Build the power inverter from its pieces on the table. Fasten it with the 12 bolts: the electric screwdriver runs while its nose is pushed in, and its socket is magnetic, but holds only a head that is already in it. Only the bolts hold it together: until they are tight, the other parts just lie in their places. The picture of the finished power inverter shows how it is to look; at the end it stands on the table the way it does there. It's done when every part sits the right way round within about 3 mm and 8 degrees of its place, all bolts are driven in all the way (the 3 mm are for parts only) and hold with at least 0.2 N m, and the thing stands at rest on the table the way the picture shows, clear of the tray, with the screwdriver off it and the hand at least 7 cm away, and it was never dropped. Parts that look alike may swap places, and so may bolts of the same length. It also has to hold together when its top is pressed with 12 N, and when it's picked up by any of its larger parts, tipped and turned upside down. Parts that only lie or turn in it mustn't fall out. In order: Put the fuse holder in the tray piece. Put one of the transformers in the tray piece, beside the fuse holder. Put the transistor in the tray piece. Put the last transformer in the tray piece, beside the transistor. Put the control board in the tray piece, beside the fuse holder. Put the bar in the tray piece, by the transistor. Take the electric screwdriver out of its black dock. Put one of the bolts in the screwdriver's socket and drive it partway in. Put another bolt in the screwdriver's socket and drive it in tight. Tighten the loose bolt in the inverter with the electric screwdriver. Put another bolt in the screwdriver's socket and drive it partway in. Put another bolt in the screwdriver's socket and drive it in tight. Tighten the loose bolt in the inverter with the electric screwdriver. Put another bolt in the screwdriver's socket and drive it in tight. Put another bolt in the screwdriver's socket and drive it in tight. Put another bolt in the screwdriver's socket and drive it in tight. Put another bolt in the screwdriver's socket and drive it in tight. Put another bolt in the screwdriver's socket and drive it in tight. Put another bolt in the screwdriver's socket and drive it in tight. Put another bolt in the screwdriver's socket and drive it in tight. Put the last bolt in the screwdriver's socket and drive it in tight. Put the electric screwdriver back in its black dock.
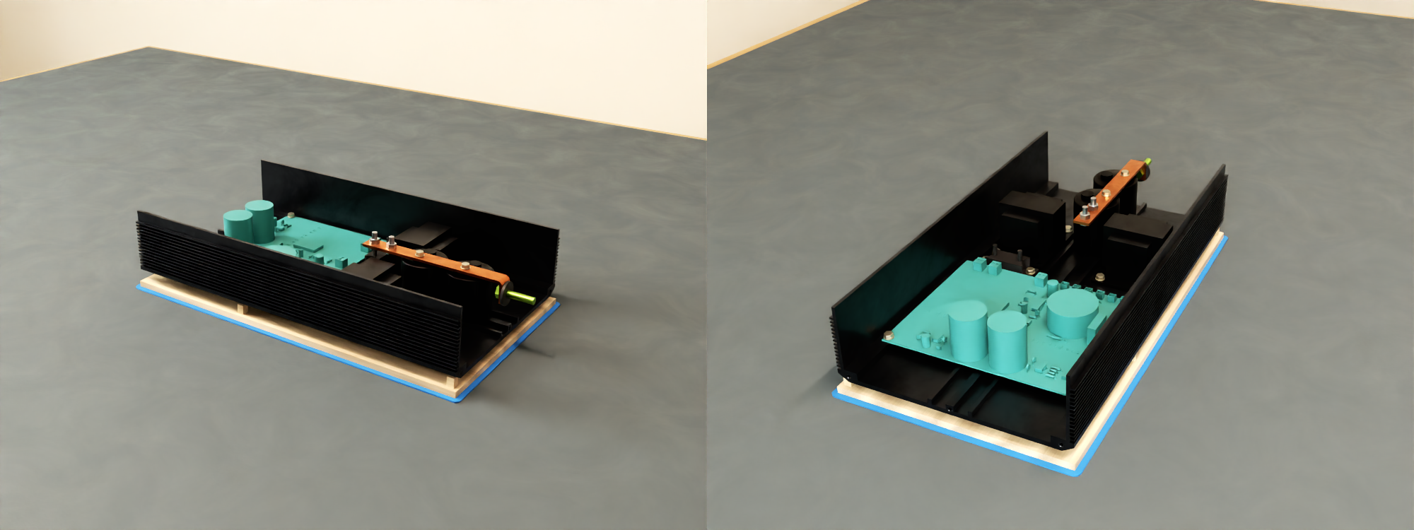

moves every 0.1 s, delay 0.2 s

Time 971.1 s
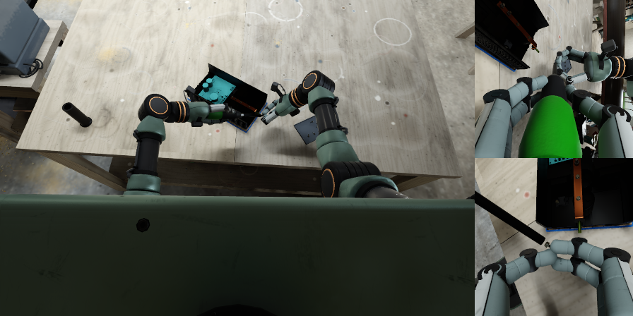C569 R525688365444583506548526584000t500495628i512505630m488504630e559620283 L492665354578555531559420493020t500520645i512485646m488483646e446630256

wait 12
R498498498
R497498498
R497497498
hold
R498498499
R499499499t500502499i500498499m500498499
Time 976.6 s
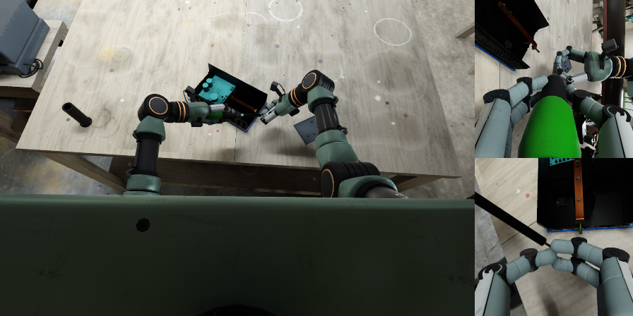C569 R525687365444583506548526584000t500495629i512505631m488504631e558620283 L492665354578555531559420493020t500520645i512485646m488482646e446630256

hold
hold
hold
hold
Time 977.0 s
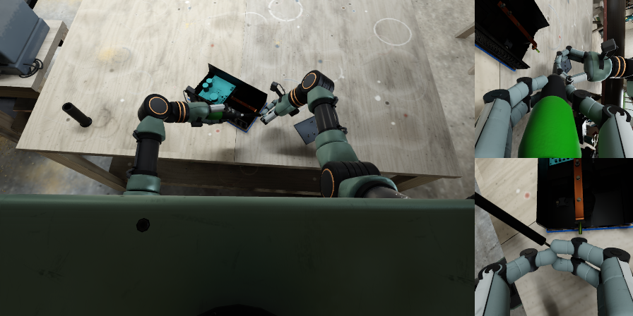C569 R525687365444583506548526584000t500495629i512505630m488504631e558620284 L492665354578555531559420493020t500520645i512485646m488482646e446630256

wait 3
Rt500497500i500502500m500502500 L498497498
Rt500494500i500506500m500506500 L495495497
Rt500492500i500507501m500508500 L491492498500501501500
Ri500506501 L486490500500501504500
L478489506499502509500
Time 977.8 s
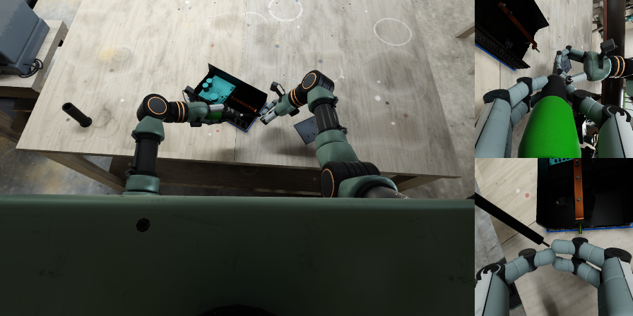C569 R525688365444583506548526584000t500491629i512508630m488508630e558620283 L490664354578555530559420493020t500520645i512485646m488482646e444630256

L471490513498503514500
L466489520496504518500
R500499499 L463490524495505521500
L461488526495504523500
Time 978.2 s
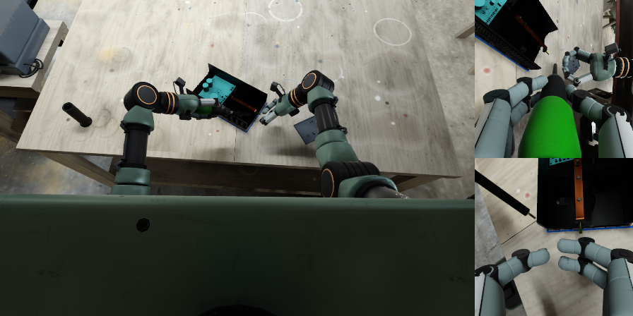C569 R525687365444583506548526584009t500486629i512512631m488513631e558620284 L480661358569568526571430493020t500520645i512485646m488482646e439628265

L460487526495503524500
L461487526494502523500
L462488526493501523500
L462489526493499524500
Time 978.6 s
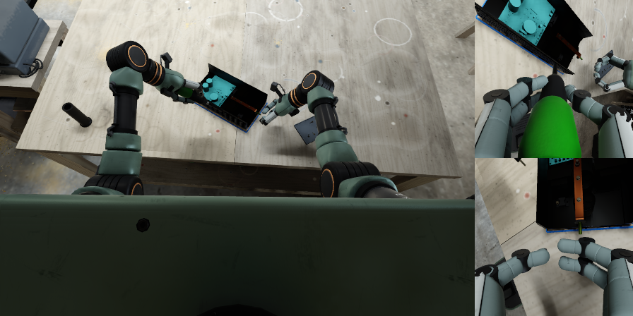C569 R525688365444583506548526584009t500486629i512512631m488513631e559620283 L462657369544589516590457493020t500520645i512485646m488482646e437620283

L464490526493498523500
L467491524494498520500
L472492519495498517500
L481494512497499512500
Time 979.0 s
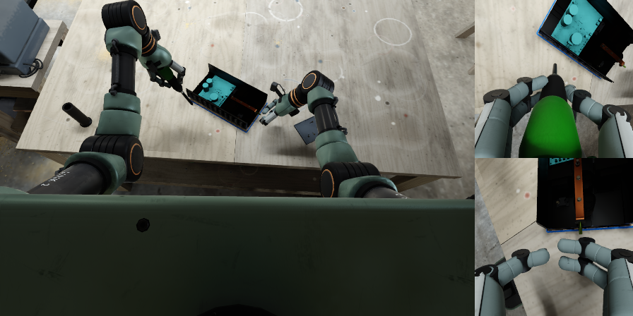C569 R525688365444583506548526584009t500486629i512512631m488513631e558620283 L444653380512599506599488497020t500520645i512485646m488483646e439608299

L490496505498499506500
hold
hold
L501498498
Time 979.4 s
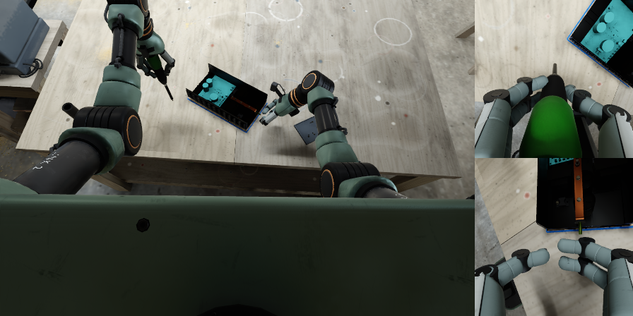C569 R525688365444583506548526584009t500486629i512512631m488513631e558620283 L436652385497600501600503500020t500520645i512485646m488483646e439603305

hold
hold
B500497500
B499488500
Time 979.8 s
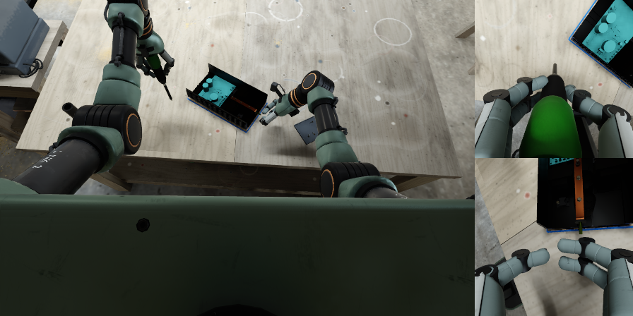C569 R525688365444583506548526584009t500486629i512512631m488513631e558620283 L437652385497600501600503500020t500520645i512485646m488483646e440603305

B498476500
B497464500
B497453500
B496446500
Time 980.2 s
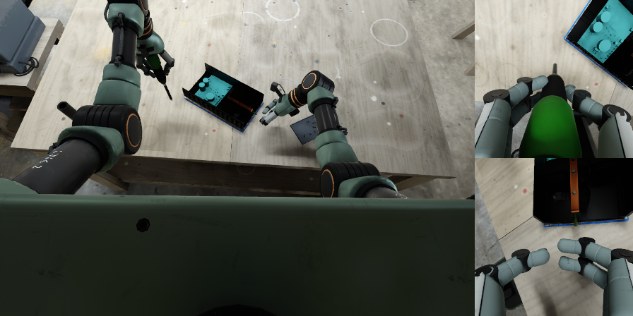C569 R526687365445583506548526584009t500486629i512512631m488513631e561620283 L438652385498600501600502500020t500520645i512485646m488483646e442603304

B495440500
B495437500
B495436500
B495438500
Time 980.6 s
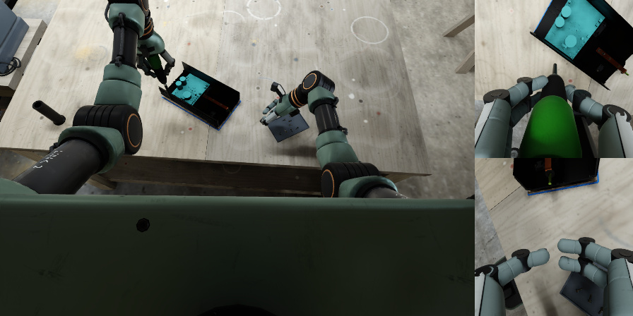C569 R525688365444583506548526584009t500486629i512512631m488513631e558620283 L437652385497600501600503500020t500520645i512485646m488483646e440603304

B496444500
B497450500
B497460500
B498472500
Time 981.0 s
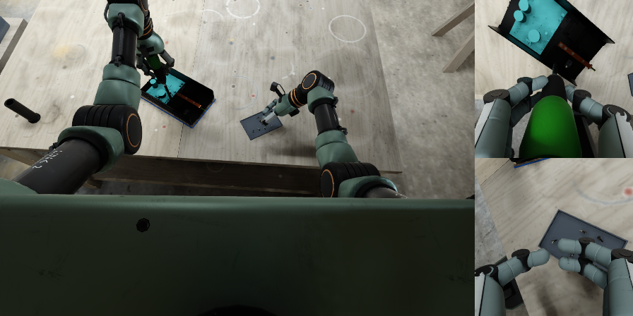C569 R524688365444583506548526584009t500486629i512512631m488513631e557620283 L436652385497600501600503500020t500520645i512485646m488483646e438603305

B499484500
hold
Li500524489
hold
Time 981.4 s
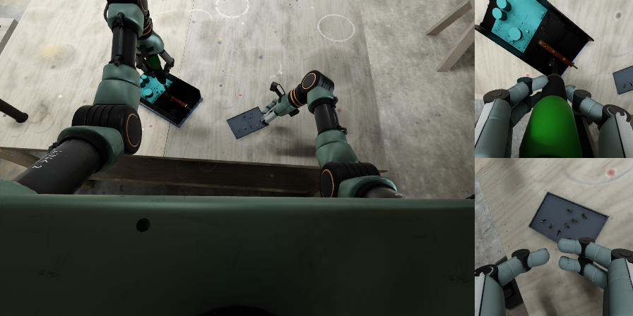C569 R524688365444583506548526584009t500486629i512512631m488513631e557620283 L436652385497600501600503500020t500520645i512485646m488483646e438603305

hold
hold
hold
hold
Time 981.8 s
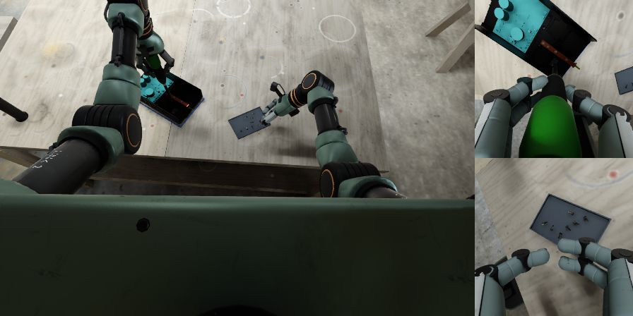C569 R525687365444583506548526584009t500486629i512512631m488513631e559620283 L437652385497600501600503500020t500520645i512485646m488483646e440603304

hold
hold
hold
hold
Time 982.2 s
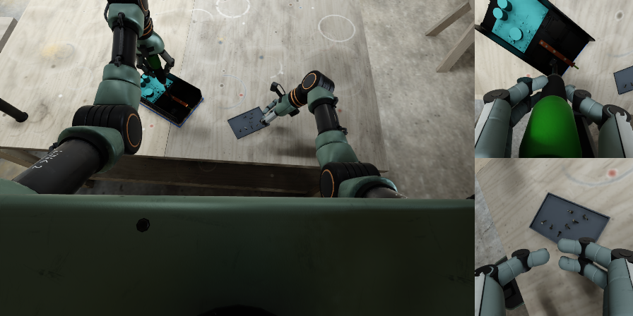C569 R525688365444583506548526584009t500486629i512512631m488513631e559620283 L437652385497600501600503500020t500520645i512485646m488483646e440603305

hold
hold
hold
hold
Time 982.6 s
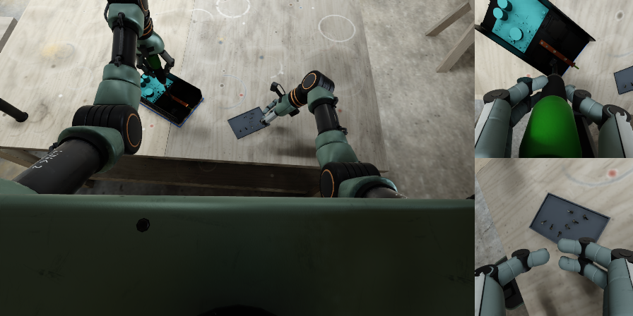C569 R525688365444583506548526584009t500486629i512512631m488513631e558620283 L437652385497600501600503500020t500520645i512485646m488483646e439603305

hold
hold
hold
hold
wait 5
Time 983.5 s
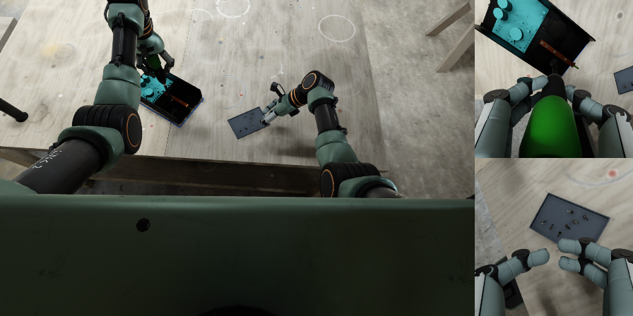C569 R525687365444583506548526584009t500486629i512512631m488513631e558620283 L437652385497600501600503500020t500520645i512485646m488483646e440603305

hold
hold
hold
hold
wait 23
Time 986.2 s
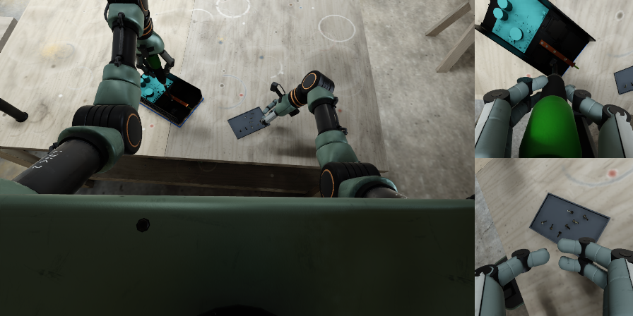C569 R525687365444583506548526584009t500486629i512512631m488513631e558620283 L437652385497600501600503500020t500520645i512485646m488483646e440603305

hold
hold
hold
hold
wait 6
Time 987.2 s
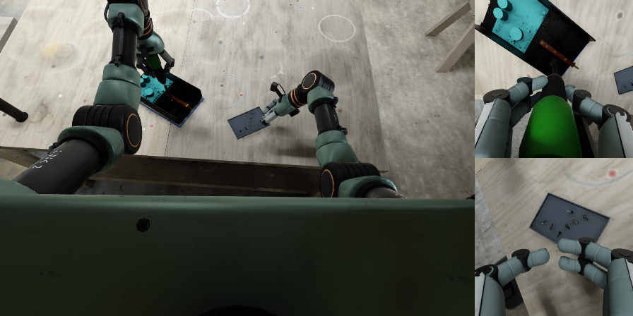C569 R525687365444583506548526584009t500486629i512512631m488513631e558620283 L437652385497600501600503500020t500520645i512485646m488483646e440603305

hold
hold
hold
hold
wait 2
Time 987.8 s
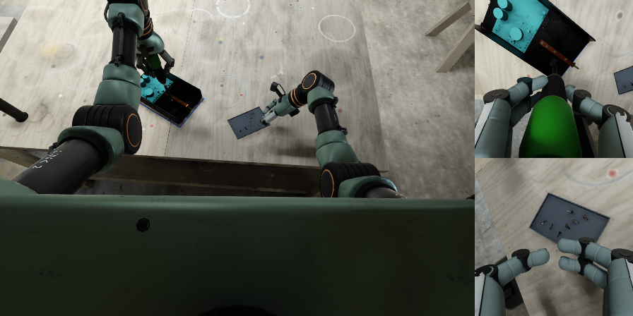C569 R525687365444583506548526584009t500486629i512512631m488513631e558620283 L437652385497600501600503500020t500520645i512485646m488483646e440603305

hold
hold
hold
hold
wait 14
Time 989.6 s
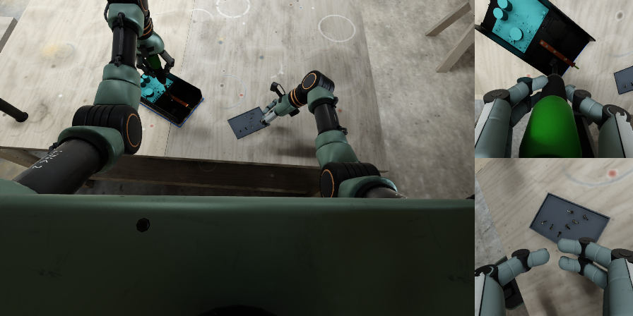C569 R525687365444583506548526584009t500486629i512512631m488513631e558620283 L437652385497600501600503500020t500520645i512485646m488483646e440603305

hold
hold
hold
hold
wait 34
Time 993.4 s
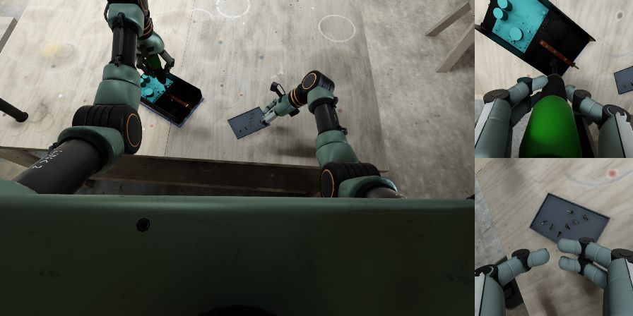C569 R525687365444583506548526584009t500486629i512512631m488513631e558620283 L437652385497600501600503500020t500520645i512485646m488483646e440603305

hold
hold
hold
hold
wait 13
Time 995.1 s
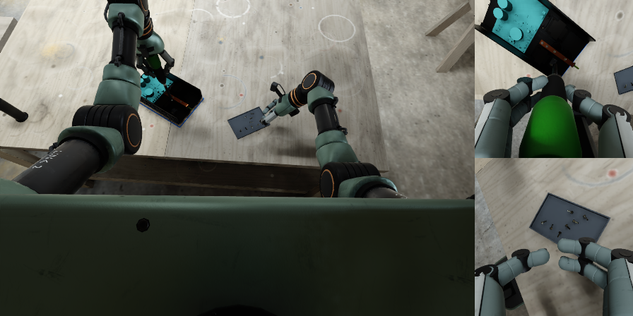C569 R525687365444583506548526584009t500486629i512512631m488513631e558620283 L437652385497600501600503500020t500520645i512485646m488483646e440603305

hold
hold
hold
hold
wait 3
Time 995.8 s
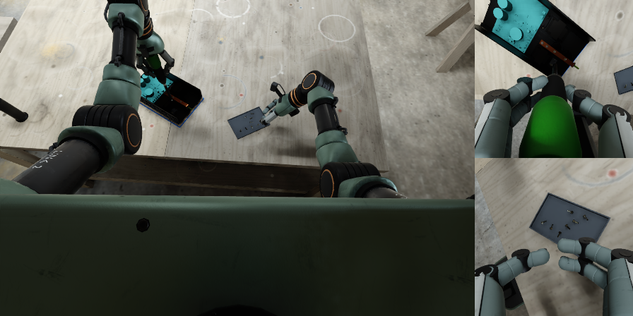C569 R525687365444583506548526584009t500486629i512512631m488513631e558620283 L437652385497600501600503500020t500520645i512485646m488483646e440603305

hold
hold
hold
hold
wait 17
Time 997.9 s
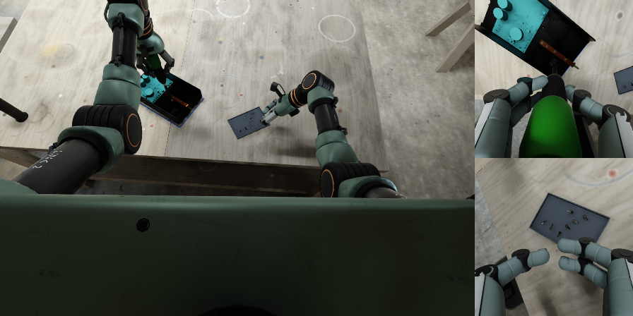C569 R525687365444583506548526584009t500486629i512512631m488513631e558620283 L437652385497600501600503500020t500520645i512485646m488483646e440603305

hold
L500499498
L500502498
L500507498
L500513499
L499517499
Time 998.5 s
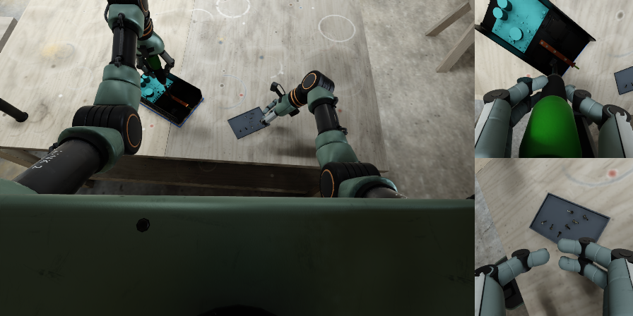C569 R525687365444583506548526584009t500486629i512512631m488513631e558620283 L437653385497600501600503500020t500520645i512485646m488483646e439603304

L499519499
L499518498
L500514499
L500509499
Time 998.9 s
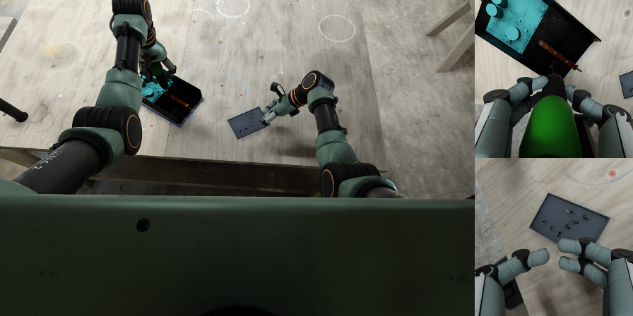C569 R525688365444583506548526584009t500486629i512512631m488513631e558620283 L436662385497600501600503500020t500520645i512485646m488483646e439603304

L500504499
L500501499
hold
hold
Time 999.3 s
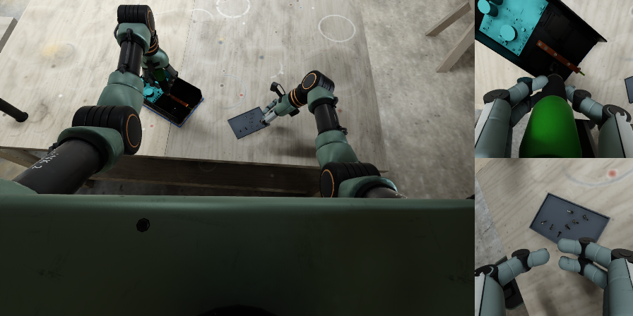C569 R525687365444583506548526584009t500486629i512512631m488513631e558620283 L436666386497600501600503500020t500520645i512485646m488483646e439603304

hold
hold
hold
L501498498
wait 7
L500497498
hold
hold
hold
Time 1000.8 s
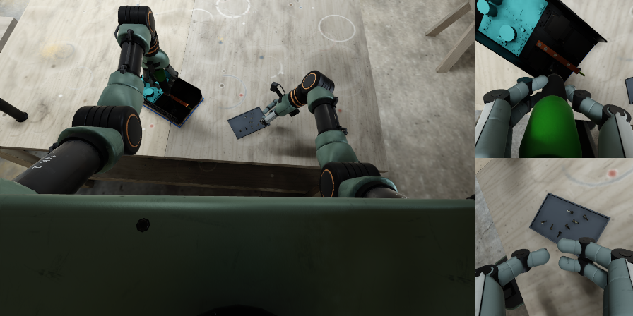C569 R525687365444583506548526584009t500486629i512512631m488513631e558620283 L436666386497600501600503500020t500520645i512485646m488483646e439603304

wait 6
L501498498
L501499497
L501500497
L501500498
L501500499
hold
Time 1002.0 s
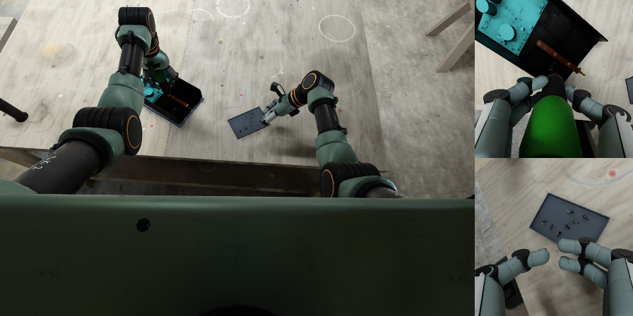C569 R525687365444583506548526584009t500486629i512512631m488513631e558620283 L436667385497600501600503500020t500520645i512485646m488483646e439603304

L500498498
hold
hold
hold
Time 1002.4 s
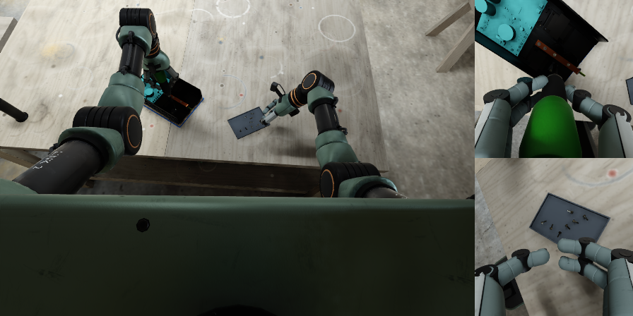C569 R525688365444583506548526584009t500486629i512512631m488513631e558620283 L436668385497600501600503500020t500520645i512485646m488483646e439603304

hold
hold
L500499499
L500500499
L500500498
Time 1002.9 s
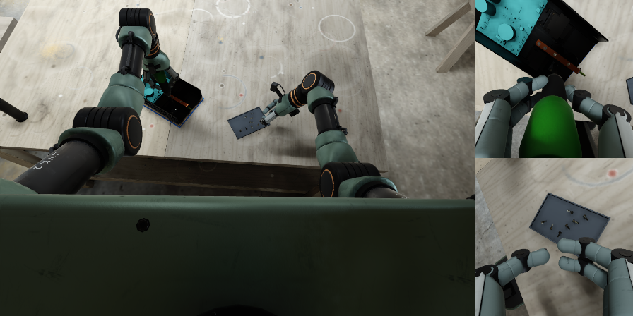C569 R525688365444583506548526584009t500486629i512512631m488513631e558620283 L436668385497600501600503500020t500520645i512485646m488483646e439603304

L500500498
L500500498
L500501498t500480492i500515494m500519492
Lt500496499i500503499m500503499
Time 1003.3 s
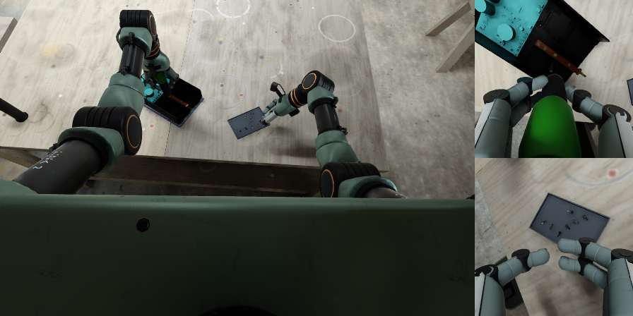C569 R525687365444583506548526584009t500486629i512512631m488513631e558620283 L436669385497600501600503500020t500520645i512485646m488483646e439603304

Lt500501500i500499500m500499500
Lt500502500i500498500m500498500
Lt500503500i500497500m500497500
Lt500503500i500497500m500497500
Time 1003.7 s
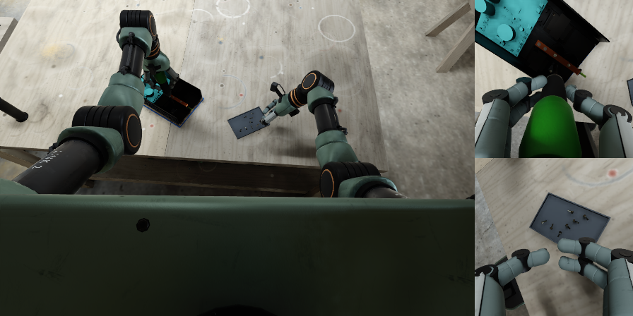C569 R525687365444583506548526584009t500486629i512512631m488513631e558620283 L436669386497600501600503500024t500523645i512483647m488480646e439603305

Li500497500
L501498498t500500499i500496500m500498500
L501497498t500499500i500496500
L500498498499500500500m500499500
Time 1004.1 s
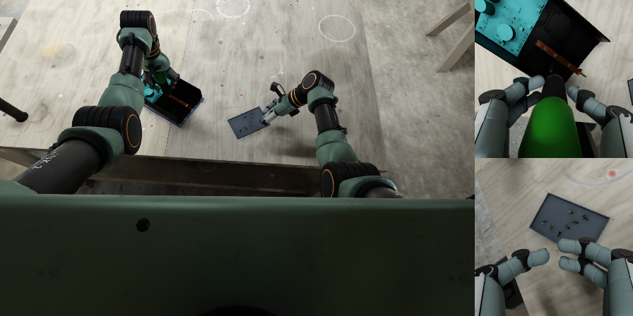C569 R525687365444583506548526584009t500486629i512512631m488513631e558620283 L436669385497600501600503500030t500525645i512479647m488477647e439603305

L500499498
L500499498
Lt500496500i500505500m500505500
Lt500495500
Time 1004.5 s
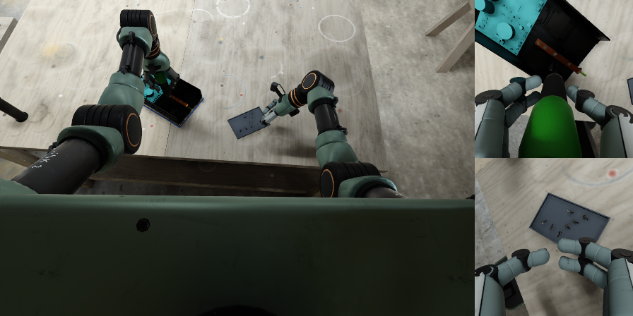C569 R525687365444583506548526584009t500486629i512512631m488513631e558620283 L436669385497600500600503500031t500525645i512477647m488477647e439603305

Li500505500m500505500
Lt500501500i500505500m500501500
Lt500490496i500508497m500508497
L500500499t500477490i500517493m500517493
Lt500466482i500524488m500525489
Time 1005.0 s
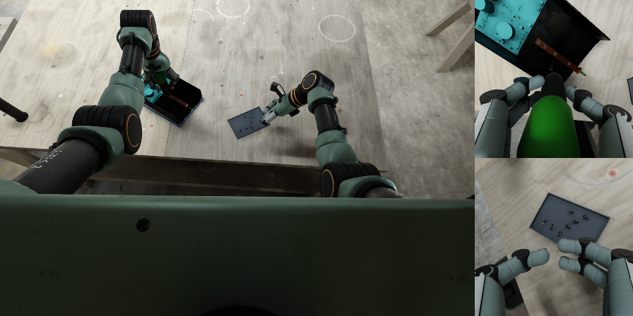C569 R525687365444583506548526584009t500486629i512512631m488513631e558620283 L436669385497600500600503500024t500522645i512482647m488481647e439603305

Li500524489m500525489
hold
hold
hold
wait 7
